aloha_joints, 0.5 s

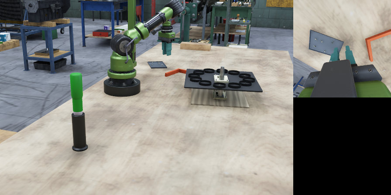R joints -41 59 70 84 -84 88 33, 85 493 90, 3 4 -100, 84 -54 0, 24. Camera 563 -1418 504, -28 90 -33, 95 30 1
[-0.714, 1.026, 1.219, 1.471, -1.472, 1.543, 0.568, 0.25]

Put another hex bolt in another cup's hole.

[-0.950, 1.188, 1.153, 1.285, -1.542, 1.486, 0.235, 0.25]
